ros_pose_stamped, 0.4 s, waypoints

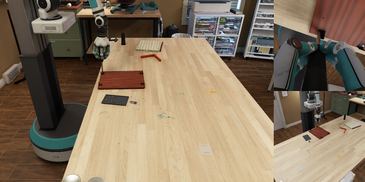R 410 -108 901, -6 1 -100, -53 -84 3, 24, tips 0 -19 145, 14 -4 146, 11 13 145, -11 21 145, -25 -6 146. Base. Camera 683 -1569 1505, -2 86 -52, 100 2 0
pose: {position: {x: 0.4097, y: -0.1077, z: 0.9009}, orientation: {x: 0.960, y: -0.279, z: -0.030, w: 0.005}}
gripper: {position: 0.0239}
thumb: {thumb_x: 0.0000, thumb_y: -0.0189, thumb_z: 0.1452}
index: {index_x: 0.0142, index_y: -0.0041, index_z: 0.1458}
middle: {middle_x: 0.0114, middle_y: 0.0125, middle_z: 0.1452}
ring: {ring_x: -0.0113, ring_y: 0.0212, ring_z: 0.1452}
little: {little_x: -0.0252, little_y: -0.0064, little_z: 0.1458}
base: {forward: 0.0000, left: 0.0000, turn_left: 0.000}

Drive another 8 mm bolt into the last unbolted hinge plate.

pose: {position: {x: 0.4037, y: -0.1098, z: 0.8989}, orientation: {x: 0.960, y: -0.279, z: -0.034, w: 0.004}}
gripper: {position: 0.0096}
thumb: {thumb_x: 0.0000, thumb_y: 0.0059, thumb_z: 0.1284}
index: {index_x: -0.0209, index_y: 0.0071, index_z: 0.1157}
middle: {middle_x: -0.0117, middle_y: -0.0145, middle_z: 0.1170}
ring: {ring_x: 0.0072, ring_y: -0.0095, ring_z: 0.1203}
little: {little_x: 0.0117, little_y: 0.0036, little_z: 0.1201}
base: {forward: 0.0004, left: -0.0002, turn_left: 0.000}
